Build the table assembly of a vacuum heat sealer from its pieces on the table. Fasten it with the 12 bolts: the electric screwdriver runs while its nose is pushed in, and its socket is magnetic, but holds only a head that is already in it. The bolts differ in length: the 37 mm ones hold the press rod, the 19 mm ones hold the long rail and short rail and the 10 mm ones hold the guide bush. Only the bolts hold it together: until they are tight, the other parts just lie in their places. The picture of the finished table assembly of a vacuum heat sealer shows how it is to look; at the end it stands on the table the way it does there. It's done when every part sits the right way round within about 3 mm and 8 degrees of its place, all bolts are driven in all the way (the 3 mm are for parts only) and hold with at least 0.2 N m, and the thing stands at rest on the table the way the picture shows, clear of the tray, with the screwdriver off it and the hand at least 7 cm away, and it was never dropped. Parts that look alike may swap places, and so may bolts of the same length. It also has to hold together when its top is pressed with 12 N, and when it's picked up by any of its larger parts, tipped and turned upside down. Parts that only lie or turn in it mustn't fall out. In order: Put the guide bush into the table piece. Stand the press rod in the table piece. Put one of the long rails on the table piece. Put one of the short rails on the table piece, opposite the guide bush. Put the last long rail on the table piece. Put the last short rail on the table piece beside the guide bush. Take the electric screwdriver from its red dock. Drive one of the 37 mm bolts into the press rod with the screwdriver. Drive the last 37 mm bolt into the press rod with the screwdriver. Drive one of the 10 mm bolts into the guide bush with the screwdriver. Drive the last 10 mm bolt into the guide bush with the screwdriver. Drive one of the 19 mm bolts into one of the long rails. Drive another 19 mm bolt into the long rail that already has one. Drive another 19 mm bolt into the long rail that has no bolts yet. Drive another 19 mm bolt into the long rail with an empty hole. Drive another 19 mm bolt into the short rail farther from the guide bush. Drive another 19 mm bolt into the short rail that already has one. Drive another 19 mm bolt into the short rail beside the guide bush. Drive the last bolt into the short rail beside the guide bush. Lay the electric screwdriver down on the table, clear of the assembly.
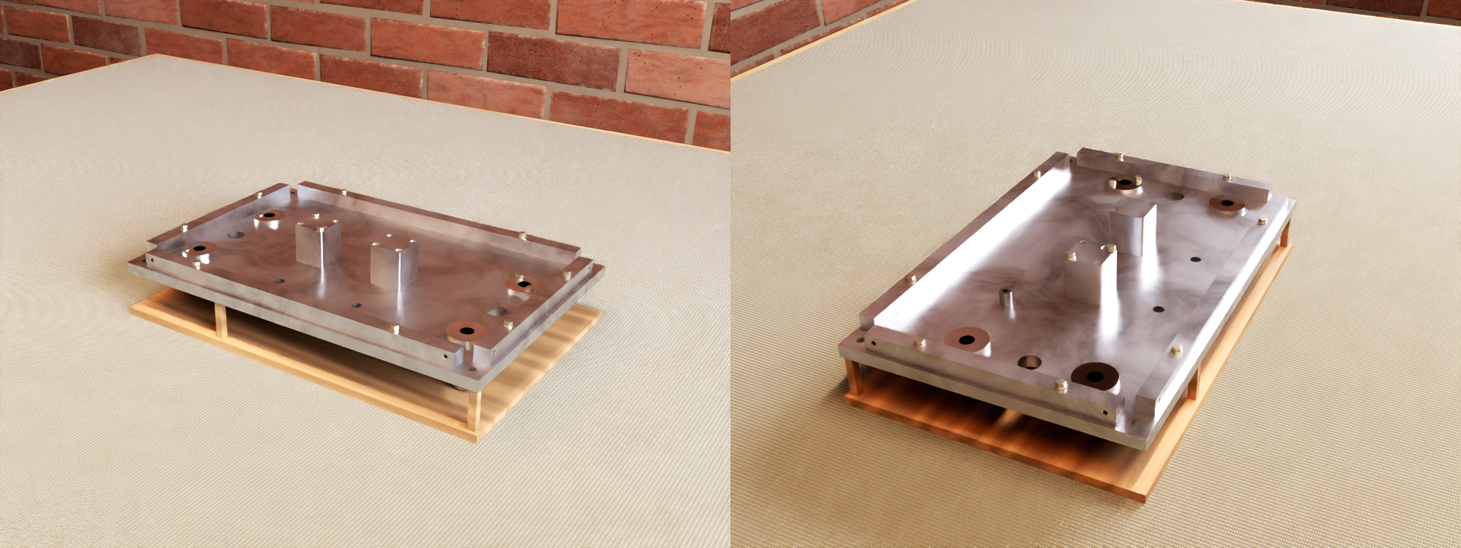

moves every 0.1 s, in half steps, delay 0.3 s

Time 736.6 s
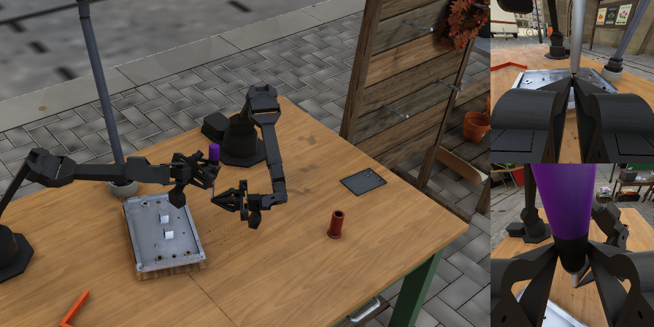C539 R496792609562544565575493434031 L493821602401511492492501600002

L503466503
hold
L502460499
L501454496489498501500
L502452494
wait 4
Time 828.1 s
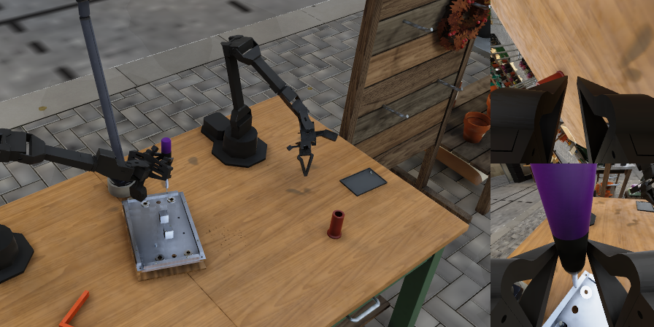C539 R456812641543543579589494455031 L575830653517575436510563577012

L603502549539518471500
L602502551540520476500
L600504552541522478500
L599504554540524482500
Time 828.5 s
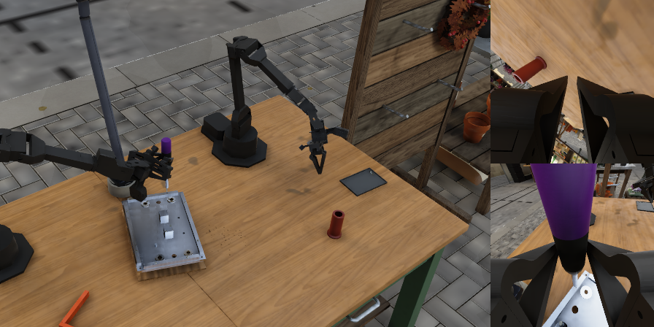C539 R456812641543543579589494455031 L589833660527582450525544586012

L597504554542526484500
L598504552541528488500
L598502550540528490500
L601504546539530494500
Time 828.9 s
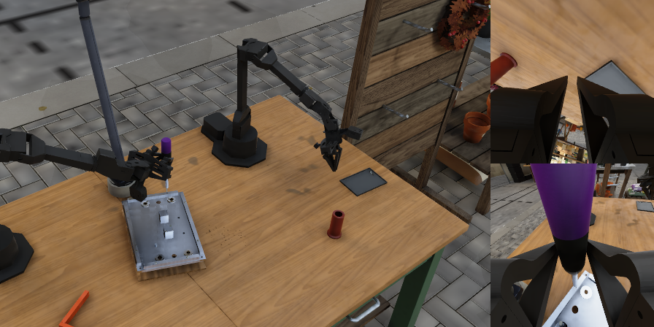C539 R456812641543543579589494455031 L602835668531589466539521590012

L601506546538530496500
L599508548537532500500
L595508547535532501500
L591508548532532505500
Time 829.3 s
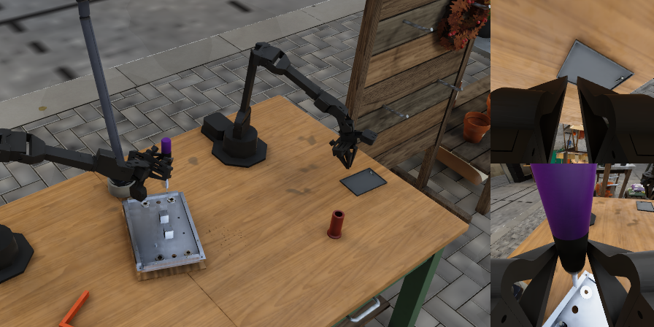C539 R456812641543543579589494455031 L616838676530594482553500585012

L585510546529532506500
L577514544528528505500
L566518539522524504500
L555520527516518502500
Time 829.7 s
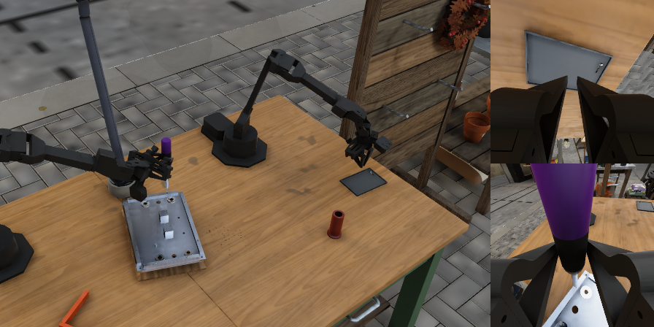C539 R456812641543543579589494455031 L629842683525597496568486572012

L543520518510512501500
L528516512
L517512507502504499500
L511502505
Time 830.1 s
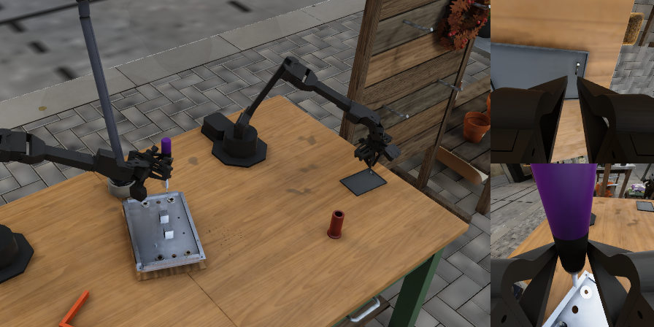C539 R456812641543543579589494455031 L639849689519598506579481559012

hold
hold
hold
hold
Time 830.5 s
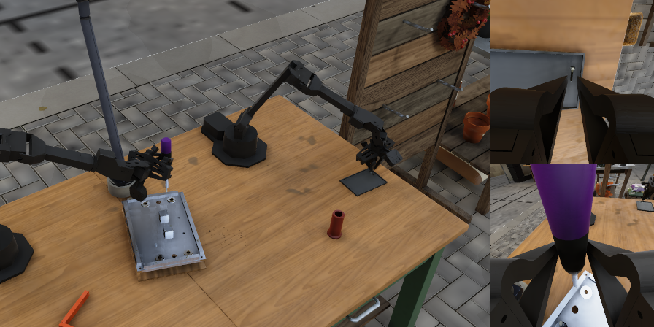C539 R456812641543543579589494455031 L640853690517598507580482557012

hold
hold
hold
hold
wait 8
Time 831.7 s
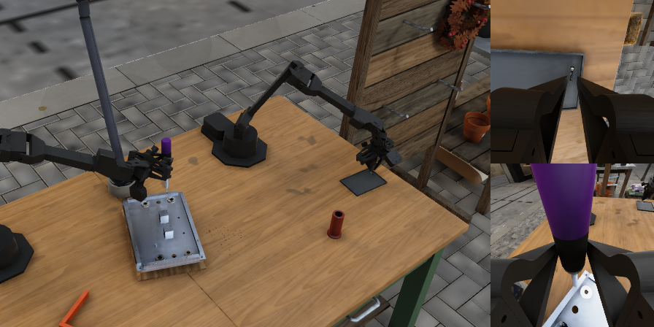C539 R456812641543543579589494455031 L640853690518598507580481557012

hold
hold
hold
hold
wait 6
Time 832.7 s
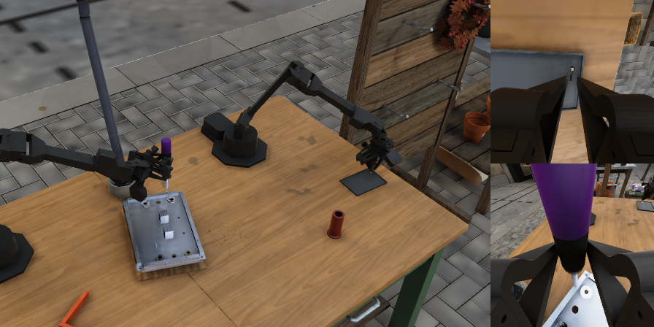C539 R456813641543543579589494455031 L640853690518598507580481557012

hold
hold
hold
hold
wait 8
